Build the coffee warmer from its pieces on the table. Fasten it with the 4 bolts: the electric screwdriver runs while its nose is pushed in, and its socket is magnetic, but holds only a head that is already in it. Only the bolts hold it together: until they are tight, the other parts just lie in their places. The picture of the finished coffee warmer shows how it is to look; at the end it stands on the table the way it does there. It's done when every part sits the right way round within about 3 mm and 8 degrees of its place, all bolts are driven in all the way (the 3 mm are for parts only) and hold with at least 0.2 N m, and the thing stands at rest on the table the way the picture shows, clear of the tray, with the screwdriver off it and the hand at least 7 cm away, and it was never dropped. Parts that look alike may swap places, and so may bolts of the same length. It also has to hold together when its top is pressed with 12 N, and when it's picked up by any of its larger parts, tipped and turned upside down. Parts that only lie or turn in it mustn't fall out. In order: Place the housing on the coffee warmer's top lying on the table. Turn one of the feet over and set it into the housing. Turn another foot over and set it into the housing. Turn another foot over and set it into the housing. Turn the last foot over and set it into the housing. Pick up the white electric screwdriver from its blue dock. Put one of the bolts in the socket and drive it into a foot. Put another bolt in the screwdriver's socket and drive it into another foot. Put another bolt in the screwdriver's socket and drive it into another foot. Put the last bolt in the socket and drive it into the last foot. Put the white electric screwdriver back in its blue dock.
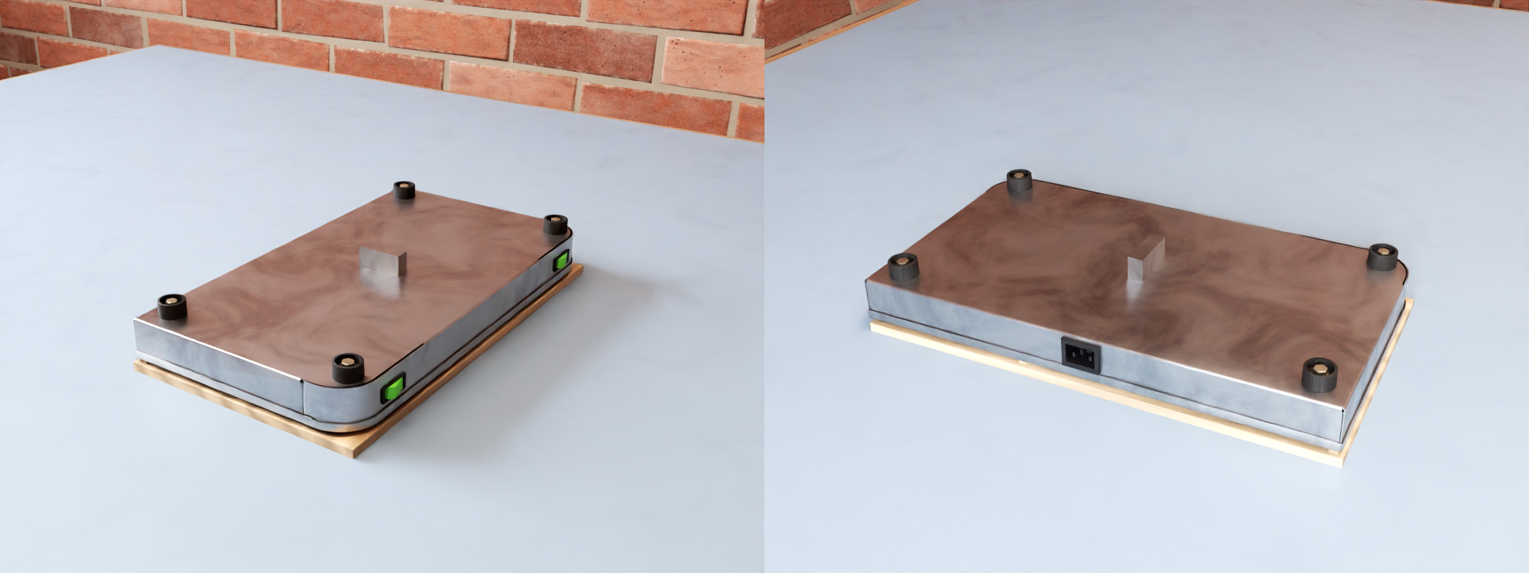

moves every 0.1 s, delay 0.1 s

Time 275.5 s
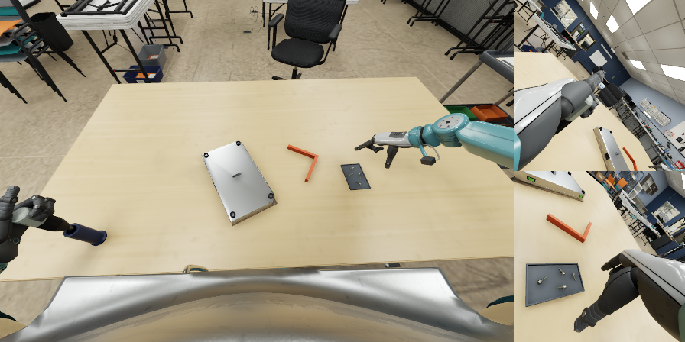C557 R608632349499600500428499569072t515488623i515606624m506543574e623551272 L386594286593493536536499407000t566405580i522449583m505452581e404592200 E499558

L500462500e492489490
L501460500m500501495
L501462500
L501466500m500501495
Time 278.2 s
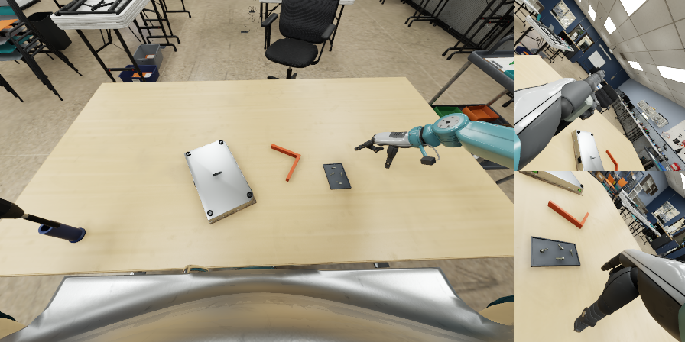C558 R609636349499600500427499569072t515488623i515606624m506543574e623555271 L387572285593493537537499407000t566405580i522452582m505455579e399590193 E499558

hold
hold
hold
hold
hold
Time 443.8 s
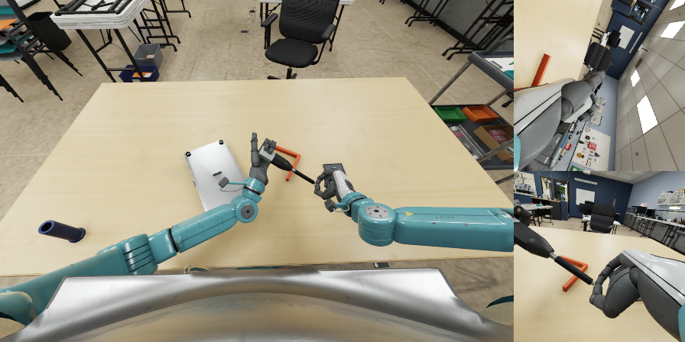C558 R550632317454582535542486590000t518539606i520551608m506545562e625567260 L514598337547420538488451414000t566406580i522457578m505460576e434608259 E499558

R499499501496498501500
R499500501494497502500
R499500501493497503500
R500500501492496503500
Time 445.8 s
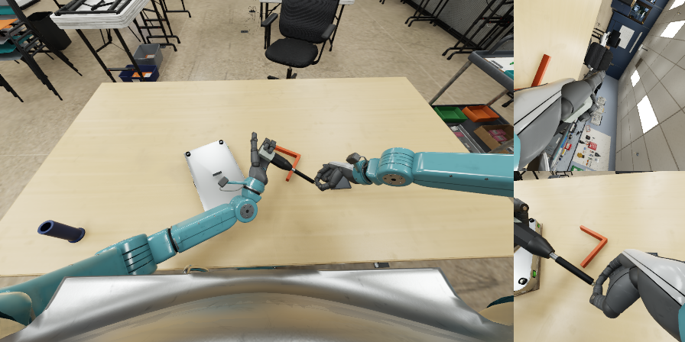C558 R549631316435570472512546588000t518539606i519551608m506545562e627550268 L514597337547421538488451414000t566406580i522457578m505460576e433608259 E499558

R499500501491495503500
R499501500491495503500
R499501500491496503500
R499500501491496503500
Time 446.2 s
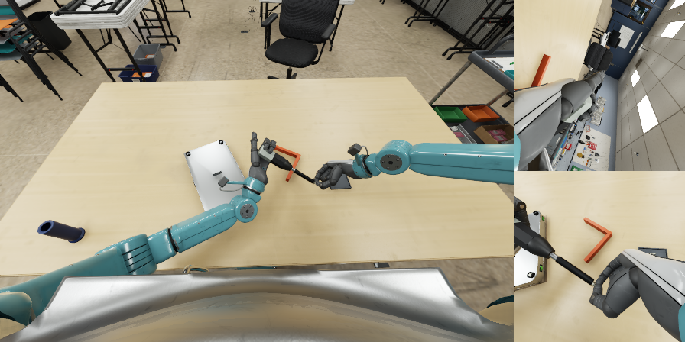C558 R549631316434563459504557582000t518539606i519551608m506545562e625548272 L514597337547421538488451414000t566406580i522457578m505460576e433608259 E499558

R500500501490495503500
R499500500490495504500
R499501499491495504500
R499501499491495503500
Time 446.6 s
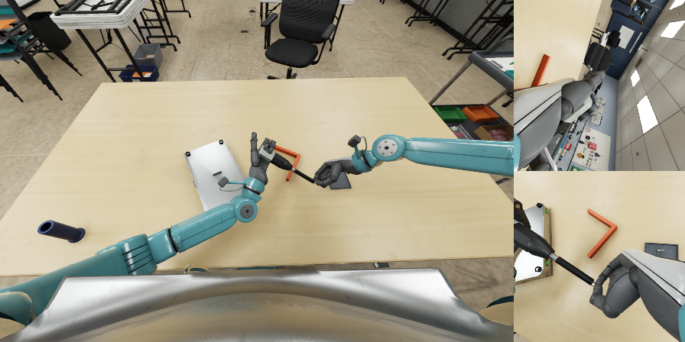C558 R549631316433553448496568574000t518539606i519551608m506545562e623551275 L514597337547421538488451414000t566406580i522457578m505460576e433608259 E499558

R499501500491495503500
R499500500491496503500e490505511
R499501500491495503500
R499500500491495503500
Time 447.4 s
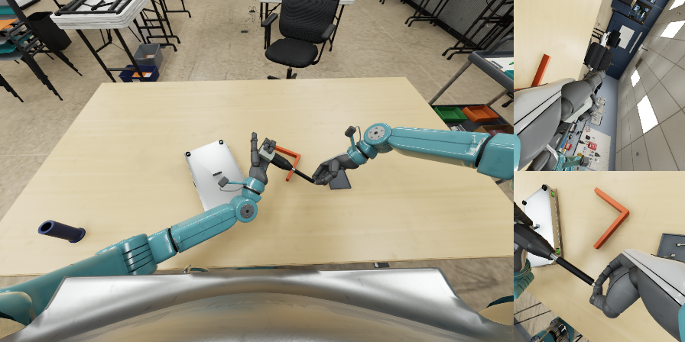C558 R549631315437530429480583553000t518539606i519551608m506545562e615557282 L514597337547421538488451414000t566406580i522457578m505460576e433608259 E499558

R498501499494496502500
R498500499496497502500
R499500499
hold
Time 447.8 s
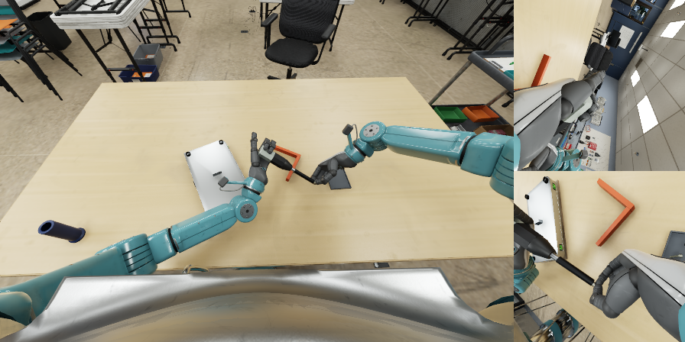C558 R548630315439523424475585546000t518539606i519551608m506545562e611560285 L514597337547421538488451414000t566406580i521457578m505460576e433608259 E499558

R499500499499500499500
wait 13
R500500499
R500500498
R501501498
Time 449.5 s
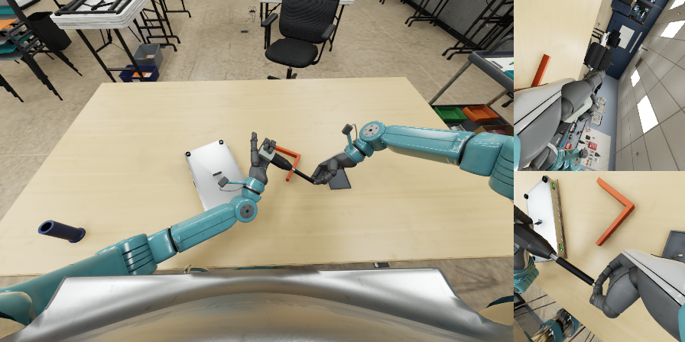C558 R548630315439523424475586546000t518539606i519551608m506545562e611560285 L514597337547421538488451414000t566406580i521457578m505460576e433608259 E499558

R502502498
R503502498
R504501498501500499500t502509496
R504501498503501499500
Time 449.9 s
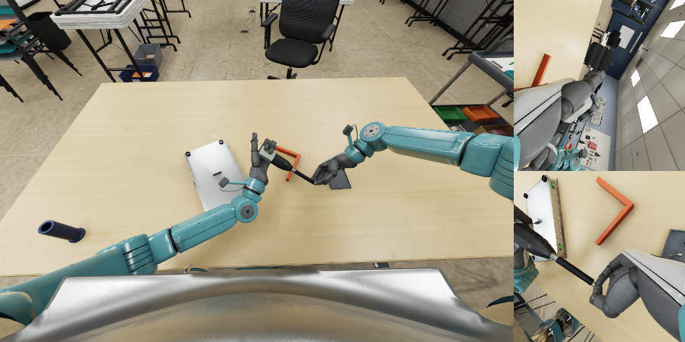C558 R549631315439523424475586545000t518539606i519551608m506545562e611560285 L515597336547421538488451414000t566406580i521457578m505460576e434608259 E499558

R503501499506503498500
R502500499509505496500
R501499499513506494500
R501499499515507494500
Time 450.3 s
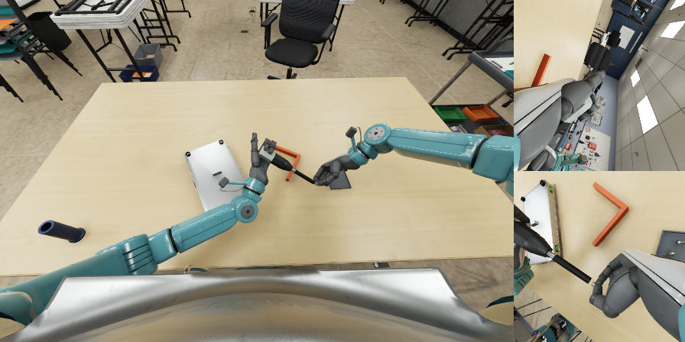C558 R550631315437531429480582553000t518539606i519551608m506545562e615558281 L514597336547420539488451414000t566406580i521457578m505460576e434608259 E499558

R500499498516508494500e516483485
R500499499516508494500
R500498499516508494500
R500499499516508493500
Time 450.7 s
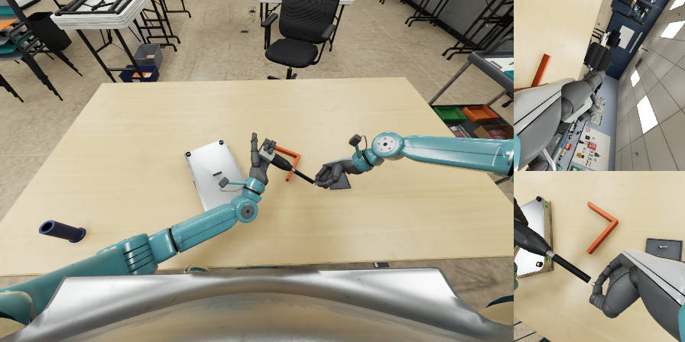C557 R549629318435551444493569572000t518539606i519551608m506545562e622548280 L513595339546420539489451413000t566406580i521458578m505460576e434605260 E499558

R500498499516508494500
R499499498515507495500
R499499498515507494500e509509483
R500499499516508494500
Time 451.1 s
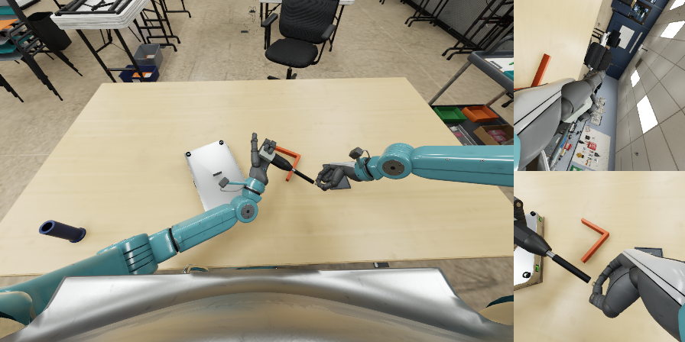C557 R549629318435567465507551586000t519539606i519551608m506545562e626544275 L513595339546420539489451413000t566406580i521458578m505460576e434605260 E499558

R502500499517508493500
R500499499517508493500
R500499500517508494500
R500499500517508494500
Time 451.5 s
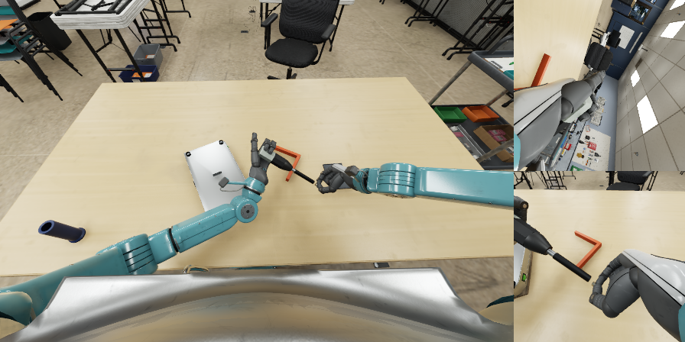C557 R549629318439579489520529594000t519539606i519551608m506545562e629550267 L513594339546420539489451413000t566406580i521458578m505460576e434605260 E499558

R500500499517508494500
R499499499517508494500i502491493
R498499499516508494500
R498500499514507495500
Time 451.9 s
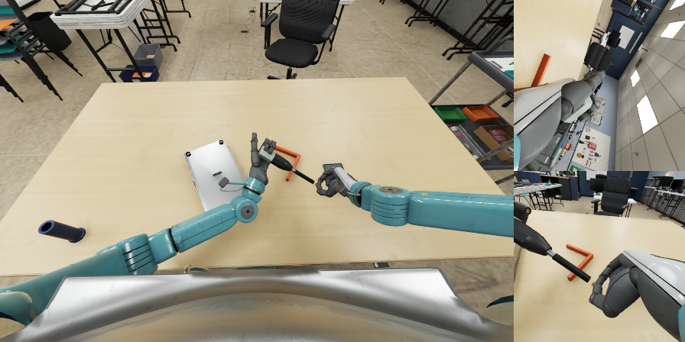C558 R551632316447583516535504594000t519539606i519551608m506545562e628561259 L514598337547420538488451414000t566406580i521458578m505460576e434608259 E499558

R499500500510505496500
R500499500507503498500i502490493
R500499500504501499500
hold
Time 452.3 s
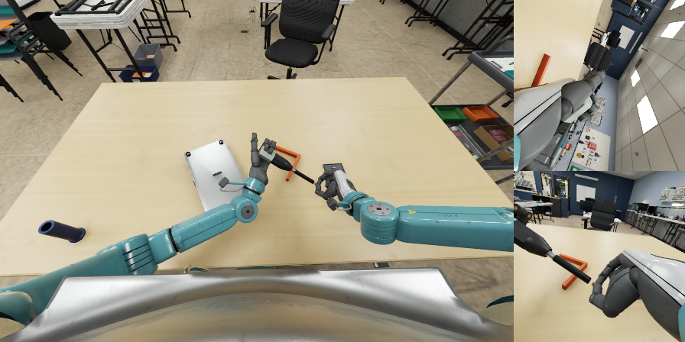C558 R551632316454582533542487590000t519539606i519551608m506545562e626567259 L514598337547420538488451414000t566406580i521458578m505460576e434608259 E499558

hold
hold
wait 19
R500501500
R499501501
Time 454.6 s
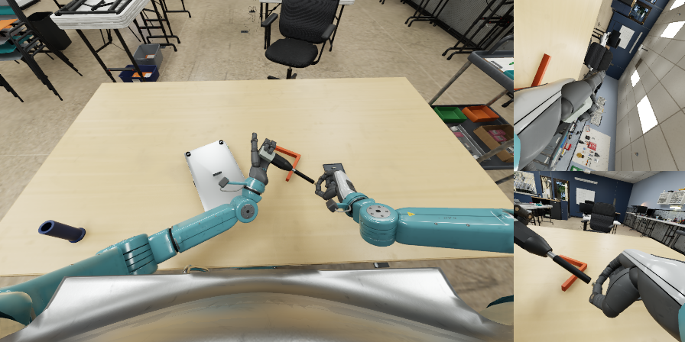C558 R551632317454582534542486590000t519539607i519551608m506545562e626567259 L514598337547420538488451414000t566406580i521458578m505460576e434608259 E499558

R499500501501500501500
R499499501
R499500501
R498500501e499499504
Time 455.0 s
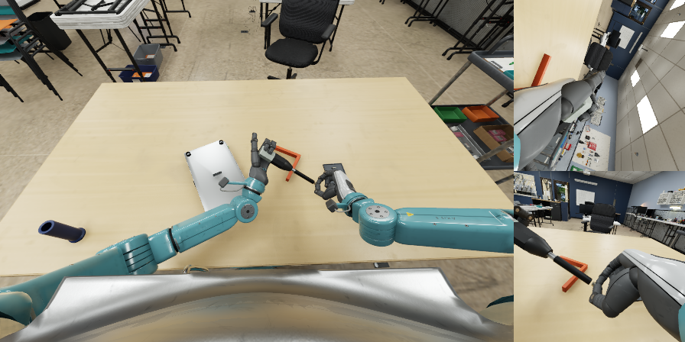C558 R550632317453581535542485590000t519539607i519551608m506545562e626567259 L514598337547420538488451414000t566406580i521458578m505460576e434608259 E499558

R498499501
hold
R499499500
R498499500500499501500
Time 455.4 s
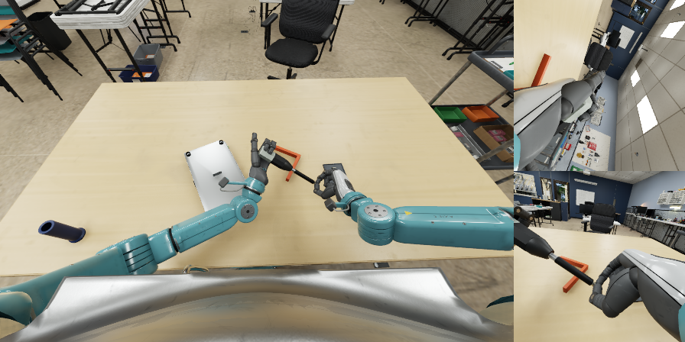C558 R550632317453581535542485590000t519539607i519551608m506545562e625567261 L514598337547420539488451414000t566406580i521458578m505460576e434608259 E499558

R498499501499499501500
R499500501497498501500 Lm500499493
R500499501495497502500
R500499501493497503500
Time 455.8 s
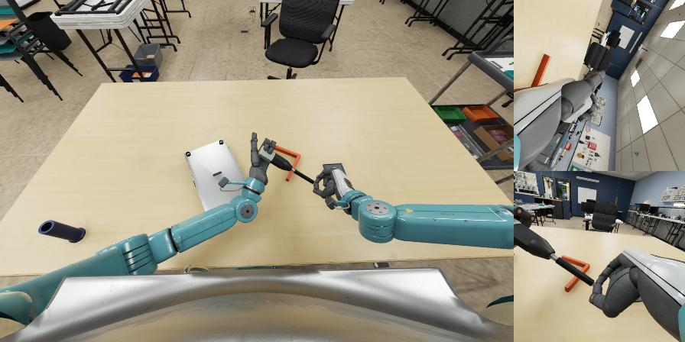C558 R549632317451581531540489591000t519539607i519551608m506545562e625566261 L514598337547421538488451414000t566406580i521458578m505460575e434608259 E499558

R499499501492496503500
R499500501491495503500
R499500501491496503500
R499500501491496504500
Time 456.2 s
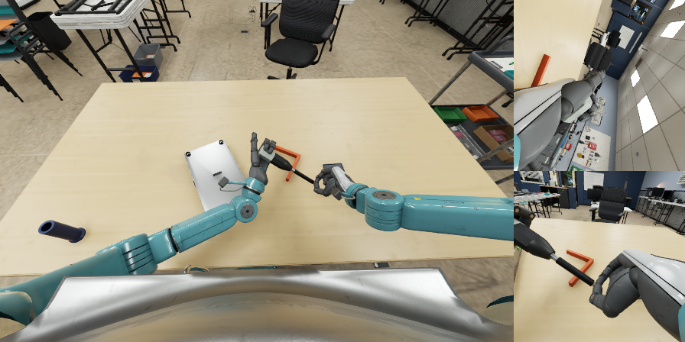C558 R549632317446582519535502594000t519539607i519551608m506545562e627562260 L514598337547421538488451414000t566406580i521458578m505460575e434608259 E499558

R500499500491496504500t501509495
R500499500491496503500
R501500500491496503500 Li501500494
R501500501491495503500
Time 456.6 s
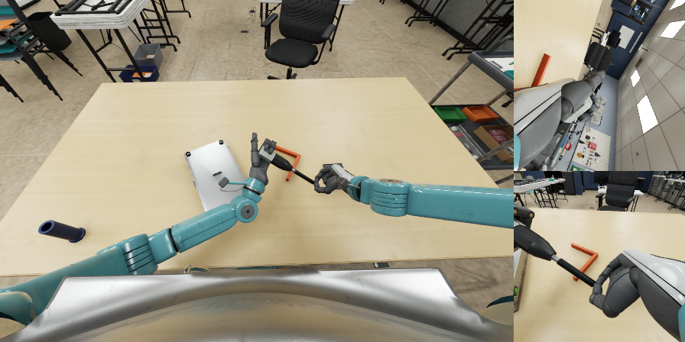C558 R548631317441581505529515595000t519539607i519551608m506545562e628559261 L514598337547420538488451414000t566406580i521458578m505460575e434608259 E499558

R501501501491495503500
R501501501491496503500t500508495i502491493
R501501501491496503500t500505497i501494495m500500501e498489509
R501500501492496504500t500502498i501496497m500499503
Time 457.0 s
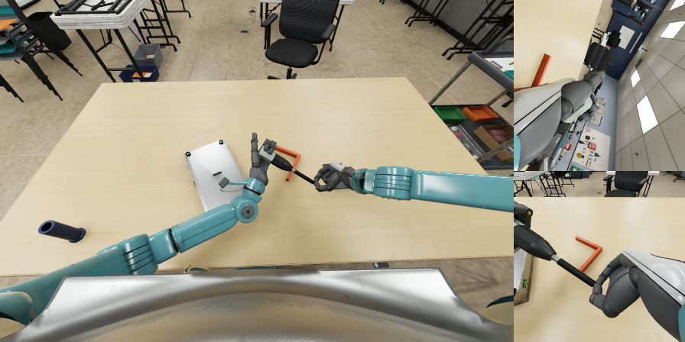C558 R548632317437577491522529593000t519539607i519551608m506545562e628555263 L514598337547420539488451414000t566406580i522458578m505460575e434608259 E499558

R500500501492496504500t500502499m500499504
R500501500491496503500m500499504
R500500501491495503500i501497498m500500504
R500500501491495503500
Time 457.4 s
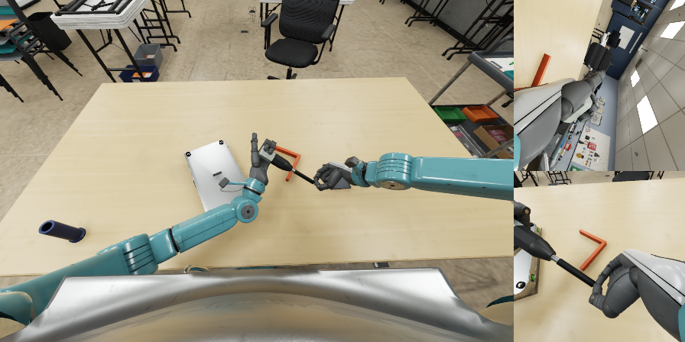C557 R547629320435572476513541590000t519538606i520551608m507544566e627548272 L513595339546420539489451413000t566406580i522458578m505460575e434605260 E499558

R501500501491496503500
R500501501491496503500t500504498i501495497
R500501501491496503500t500505498m500500499
R500500500491496503500t500506497i500494496
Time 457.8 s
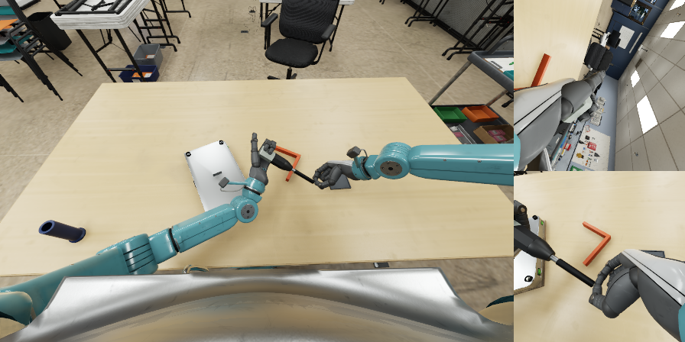C557 R547629320434565463505553585000t519538606i521550608m507544569e625544277 L513595339546420539489451413000t566406580i522458578m505460575e434605260 E499558

R500499500491496504500m500500498
R499500500491495504500t500507497i500494497
R499501500491495504500
R499501500492496503500t500504498i500497498
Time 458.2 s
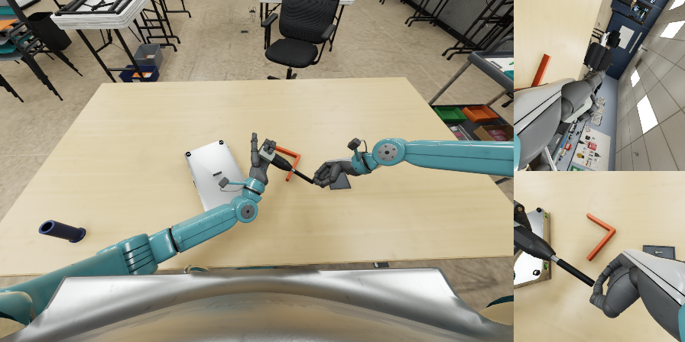C557 R547628320433556451497564577000t518539606i520549607m507544567e623546279 L513595339546421539489451413000t566406580i522458578m505460575e434605260 E499558

R499500500492496503500i501497498m500500501
R500500500491496503500
R500501500491496504500m500500502 L500499500499500499500
R499501500491496504500i500496498
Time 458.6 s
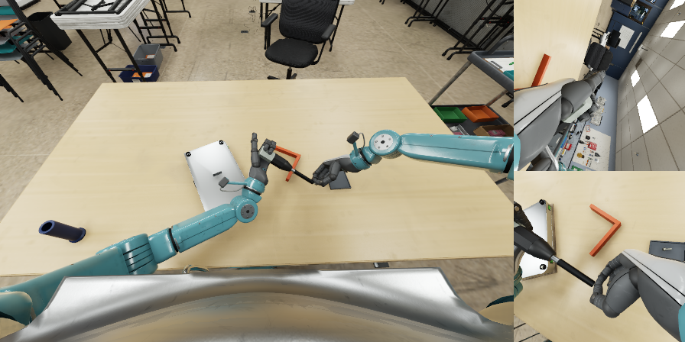C557 R547628319434546440489573568000t518539606i520549607m507544567e620549282 L513595339546421539489451413000t566406580i522458578m505460575e434605260 E499558

R499500500491496503500t500505497i500496497
R499500500491495503500t501506497i501495497
R499501501492495503500m500500499
R499501500492496503500
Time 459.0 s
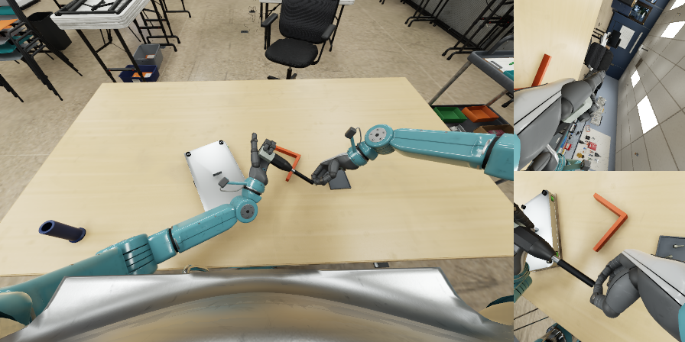C557 R547628319437534431481580557000t518540606i521549607m507544569e616553285 L513595339546421540489451414000t566406580i522458578m505460575e434605260 E499558

R499501500492496503500t500503499i498499499 L501499500
R500502500492496503500m500500501
R500501500494497502500t501504498 Lm501499493
Rt501505497i499496497m500500501
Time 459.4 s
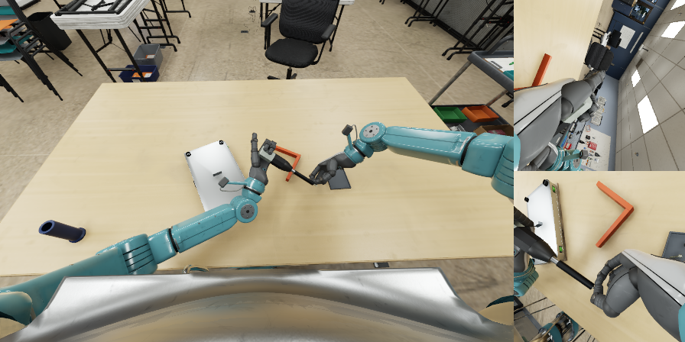C557 R547628319439524424475585546000t517540606i520550607m507544568e611556289 L513595339546421540489451414000t566406580i522458578m505461575e434605260 E499558

R500500499499500501500t502506497i501495497m500500499
Rt501507496m500500498 Li500500494
R500500500500500500500i501494496
Rt501508496m500500498
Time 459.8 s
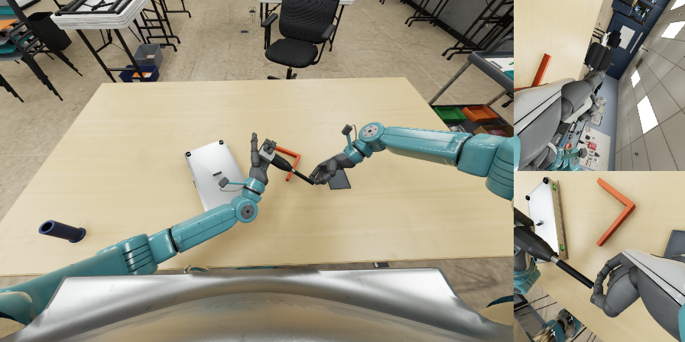C557 R547628319439521423474586545000t517541606i521549607m507544567e610557289 L513595339546421540489451414000t567406580i522458578m505461575e434605260 E499558

Rm500500498 Lm500499493
R499500500i499494496
Rt501507496
Rm500500499 Li500500493
